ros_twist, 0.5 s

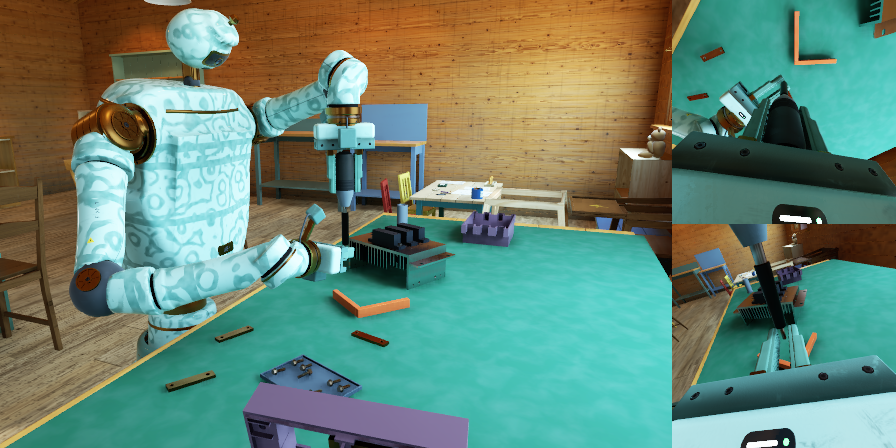R 498 -66 160, 17 97 -17, 98 -17 0, 14. L 499 -59 292, 1 0 -100, 83 56 0, 37. Base. Camera 880 -937 445, -40 88 -23, 91 41 -1

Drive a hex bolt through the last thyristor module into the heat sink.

right_twist: {linear: {x: -0.009, y: -0.060, z: -0.010}, angular: {x: -0.22, y: -0.29, z: 0.10}}
right_gripper: {position: 0.014}
left_twist: {linear: {x: 0.002, y: 0.007, z: 0.000}, angular: {x: 0.00, y: 0.00, z: 0.00}}
left_gripper: {position: 0.027}
cmd_vel: {linear: {x: 0.000, y: 0.000}, angular: {z: 0.000}}
